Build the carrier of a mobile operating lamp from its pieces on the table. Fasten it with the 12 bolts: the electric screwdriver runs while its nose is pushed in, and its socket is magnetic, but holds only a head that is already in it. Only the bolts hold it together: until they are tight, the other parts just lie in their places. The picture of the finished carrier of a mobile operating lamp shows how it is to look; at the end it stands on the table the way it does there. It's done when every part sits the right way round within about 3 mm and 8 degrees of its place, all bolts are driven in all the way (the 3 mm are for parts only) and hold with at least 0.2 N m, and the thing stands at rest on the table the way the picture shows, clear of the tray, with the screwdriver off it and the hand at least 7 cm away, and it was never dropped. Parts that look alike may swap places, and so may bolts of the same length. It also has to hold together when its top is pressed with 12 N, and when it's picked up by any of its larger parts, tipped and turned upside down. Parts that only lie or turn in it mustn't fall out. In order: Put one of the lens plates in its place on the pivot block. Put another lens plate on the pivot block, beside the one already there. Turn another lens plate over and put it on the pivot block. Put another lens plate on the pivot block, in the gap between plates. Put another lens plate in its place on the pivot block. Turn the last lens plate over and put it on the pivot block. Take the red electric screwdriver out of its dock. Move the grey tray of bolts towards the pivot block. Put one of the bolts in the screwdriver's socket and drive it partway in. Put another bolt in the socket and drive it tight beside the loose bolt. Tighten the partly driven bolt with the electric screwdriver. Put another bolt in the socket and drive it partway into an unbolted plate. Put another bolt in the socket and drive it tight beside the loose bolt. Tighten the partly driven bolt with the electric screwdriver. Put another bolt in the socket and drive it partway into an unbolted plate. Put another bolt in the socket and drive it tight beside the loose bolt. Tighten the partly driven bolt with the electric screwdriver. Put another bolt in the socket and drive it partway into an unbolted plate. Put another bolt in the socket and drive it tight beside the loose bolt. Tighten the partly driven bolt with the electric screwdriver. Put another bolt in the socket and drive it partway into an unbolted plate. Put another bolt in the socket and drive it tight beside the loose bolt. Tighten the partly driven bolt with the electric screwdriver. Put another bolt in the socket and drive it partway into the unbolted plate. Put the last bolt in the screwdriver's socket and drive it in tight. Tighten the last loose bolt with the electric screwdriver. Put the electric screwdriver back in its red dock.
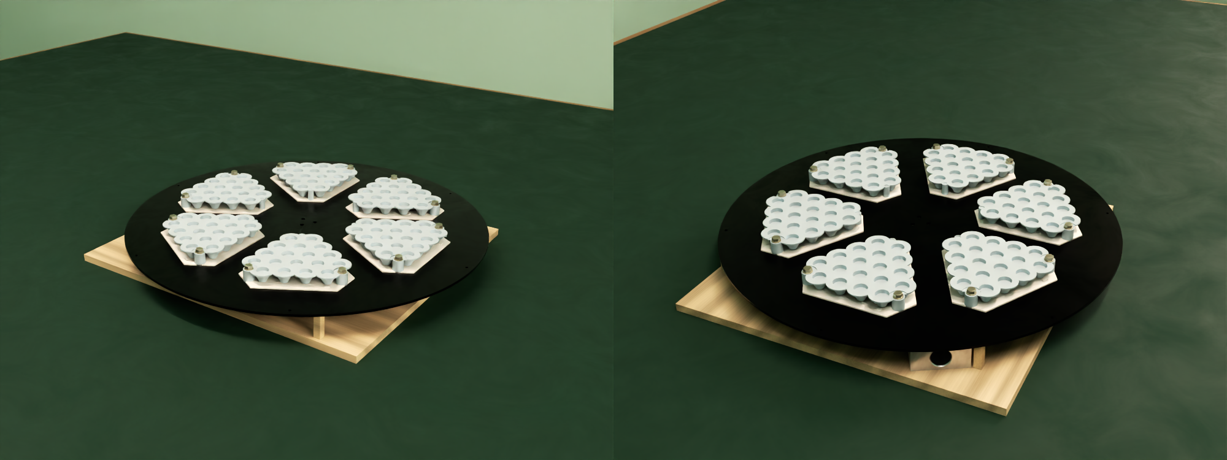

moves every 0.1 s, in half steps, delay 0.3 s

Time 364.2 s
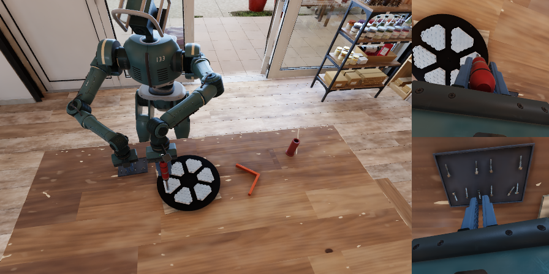C549 R412742403501600500594499534009e353684450 L464696369505597475402500478029e511636440

L500500500
L500502502
L500502502
hold
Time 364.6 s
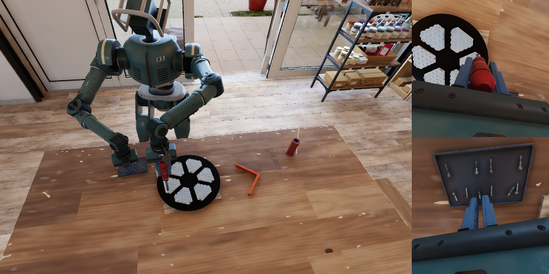C549 R412742403501600500594499534009e353684450 L464697369505597475402500478029e510637440

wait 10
L500500500
L500504500
L500506502
L500506502
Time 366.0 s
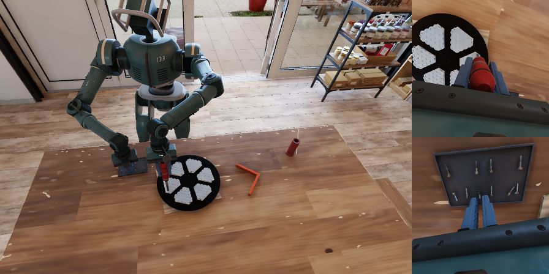C549 R412742403501600500594499534009e353684450 L464697369505597475402500478029e510637440

L500504500
L500502500
hold
L500500502
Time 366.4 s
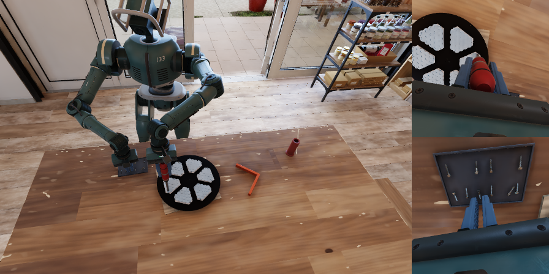C549 R412742403501600500594499534009e353684450 L464699369505597475402500479029e511637440

hold
hold
hold
hold
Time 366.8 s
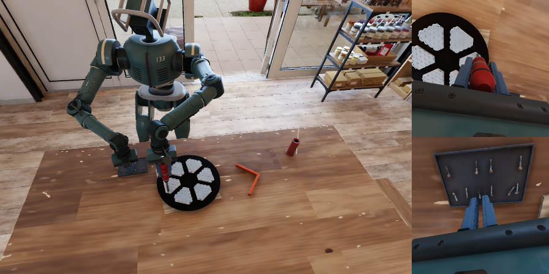C549 R412742403501600500594499534009e353684450 L464699370505597475402500478029e511638440

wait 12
R500502500 L500500500
R500504500500504502500 L500502502
R500508500500506502500 L500502502
R500512500500506500500 L500502502
R500514502500506500500 L500502502
R500514502
R500510502
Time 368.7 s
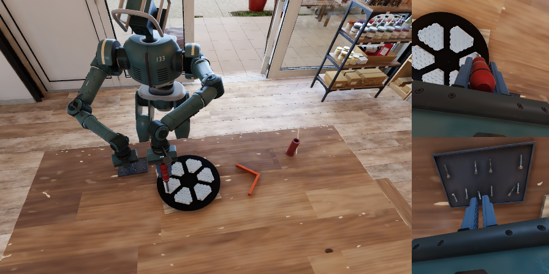C549 R412743403500600500595500532009e354685449 L464700370505597475402500479029e511638440

R500506500
R500504500
hold
R500502500500500500503
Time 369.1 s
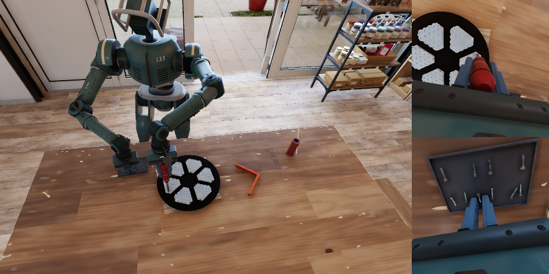C549 R412746403500600500595500530009e354686450 L464700370505597475402500478029e511638440

R500502500500500500503
R500500500500500500503
R500500500500500500496
hold
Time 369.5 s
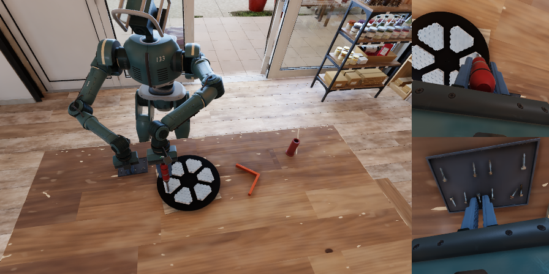C549 R412747403500600500595500530009e354686450 L464700370505597475402500478029e511638440

hold
hold
R500500502 L500500500
L500502500
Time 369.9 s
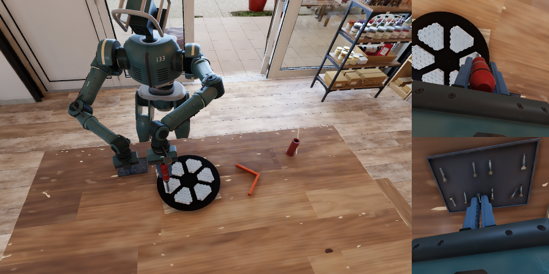C549 R412747403500600500595500530005e354686450 L464700370505597475402500478029e511638440

R499500504
hold
R498500502
R498500502
R498500502
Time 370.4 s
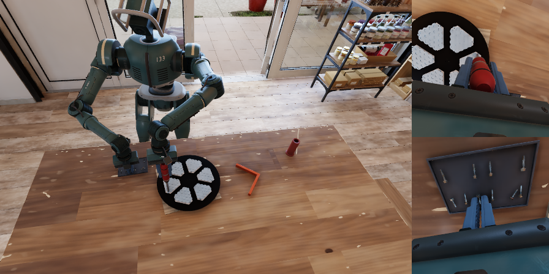C549 R412747403500600500595500530005e354686450 L464700370505597475402500478029e511638440

L502504498
hold
R500500500500500500494
Re499508504 L500504500
